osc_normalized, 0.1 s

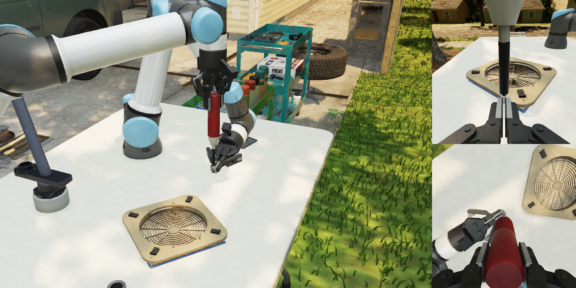R 430 242 319, 3 -1 -100, -50 -87 0, 35. L 432 265 95, 0 -98 -19, -100 0 0, 2. Camera 871 -792 732, -35 83 -44, 92 39 1

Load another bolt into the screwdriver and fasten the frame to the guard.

[0.000, 0.000, -0.010, 0.000, 0.000, 0.000, 0.40, 0.000, 0.000, 0.000, 0.000, 0.000, 0.000, 1.00]
